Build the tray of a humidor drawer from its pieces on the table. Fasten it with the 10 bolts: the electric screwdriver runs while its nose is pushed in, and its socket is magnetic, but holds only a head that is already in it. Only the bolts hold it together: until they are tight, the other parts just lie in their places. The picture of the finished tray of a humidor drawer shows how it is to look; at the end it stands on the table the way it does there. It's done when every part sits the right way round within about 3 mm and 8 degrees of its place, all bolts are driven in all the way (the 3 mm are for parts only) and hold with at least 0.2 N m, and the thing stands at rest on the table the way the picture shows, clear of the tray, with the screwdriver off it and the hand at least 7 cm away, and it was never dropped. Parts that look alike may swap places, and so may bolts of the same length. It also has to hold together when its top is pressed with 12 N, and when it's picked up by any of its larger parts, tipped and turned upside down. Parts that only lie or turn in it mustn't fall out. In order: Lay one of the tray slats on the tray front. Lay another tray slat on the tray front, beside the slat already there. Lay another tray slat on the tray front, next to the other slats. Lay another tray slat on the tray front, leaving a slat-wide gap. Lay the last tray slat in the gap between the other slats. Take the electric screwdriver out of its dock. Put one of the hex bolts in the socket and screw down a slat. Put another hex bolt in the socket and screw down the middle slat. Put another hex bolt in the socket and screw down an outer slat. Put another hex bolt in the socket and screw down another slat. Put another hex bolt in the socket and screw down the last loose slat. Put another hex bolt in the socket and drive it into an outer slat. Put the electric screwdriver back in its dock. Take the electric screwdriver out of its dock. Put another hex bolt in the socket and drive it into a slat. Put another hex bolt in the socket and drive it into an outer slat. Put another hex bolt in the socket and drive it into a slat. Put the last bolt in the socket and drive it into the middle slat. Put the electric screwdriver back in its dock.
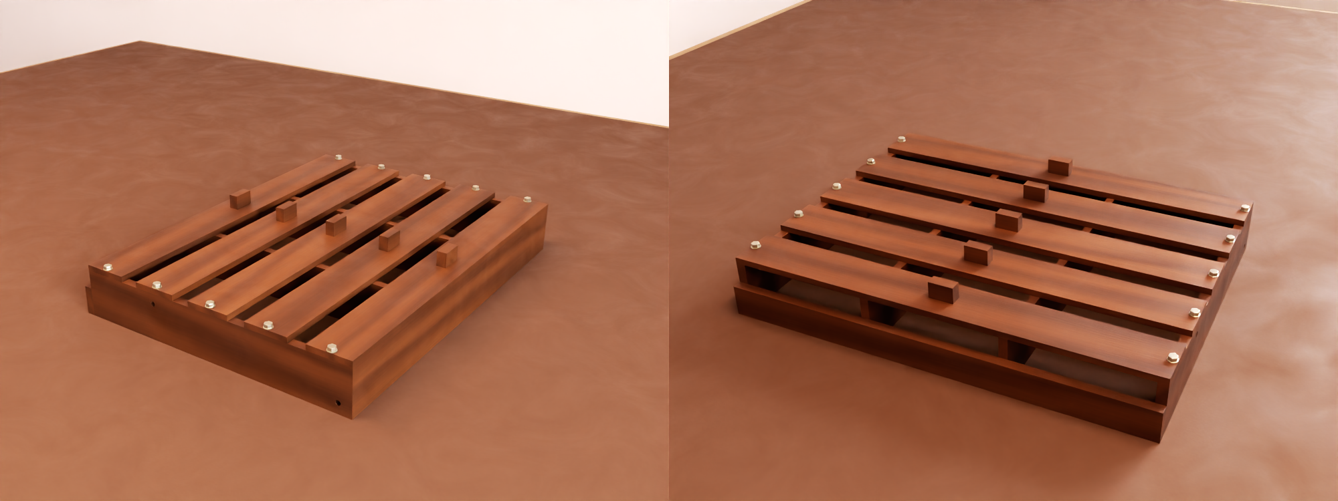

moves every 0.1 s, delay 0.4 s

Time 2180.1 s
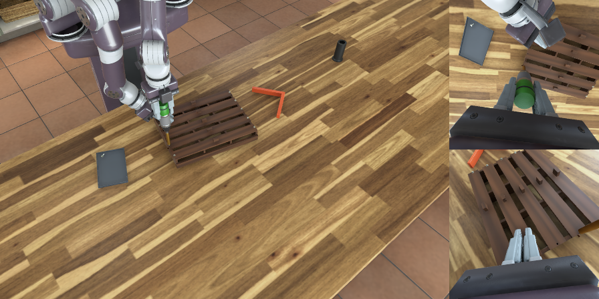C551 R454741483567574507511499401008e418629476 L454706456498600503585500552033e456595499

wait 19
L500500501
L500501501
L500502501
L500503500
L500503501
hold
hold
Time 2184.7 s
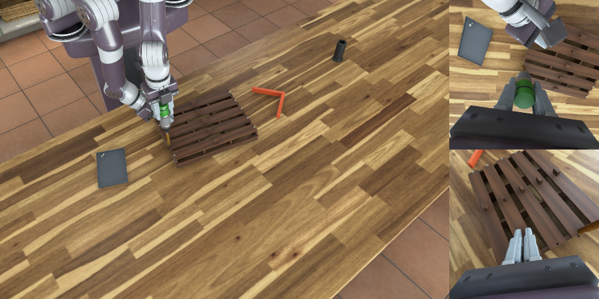C551 R454741483567574507511499401008e418629476 L454706456499600503585499552033e456596498

hold
hold
L499502501
hold
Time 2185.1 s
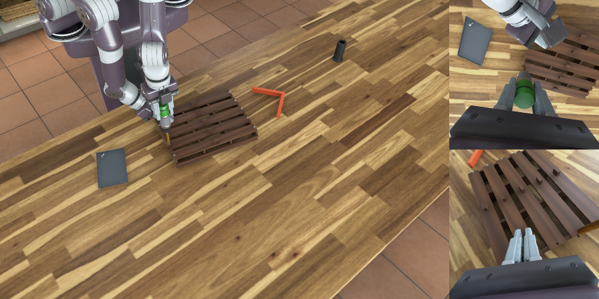C551 R454741483567574507511499401008e418629476 L454707456499600503585499552033e456596498

hold
hold
hold
hold
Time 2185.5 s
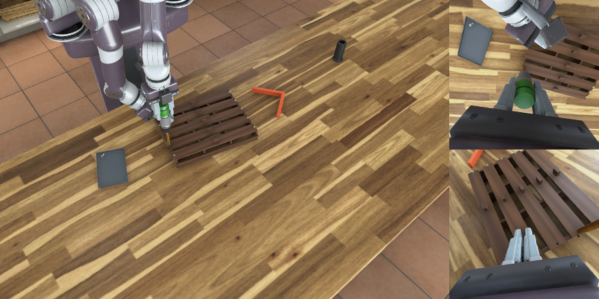C551 R454741483567574507511499401008e418629476 L454707456499600503585499552033e456596498

hold
hold
hold
hold
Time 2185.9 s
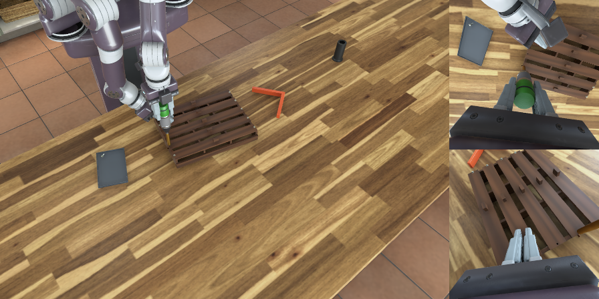C551 R454741483567574507511499401008e418629476 L454707456499600503585499552033e456596498

hold
hold
hold
hold
